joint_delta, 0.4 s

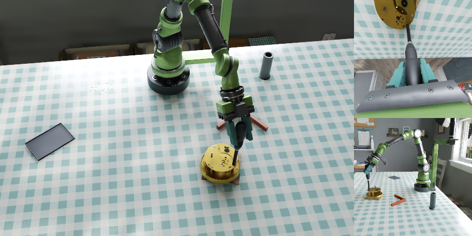R joints -26 14 -6 103 -9 32 -4, 487 170 979, 56 16 -82, -28 96 0, 39. Camera 1229 -98 1974, -64 7 -76, 11 99 0

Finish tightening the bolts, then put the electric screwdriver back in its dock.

R502505501507504488503490
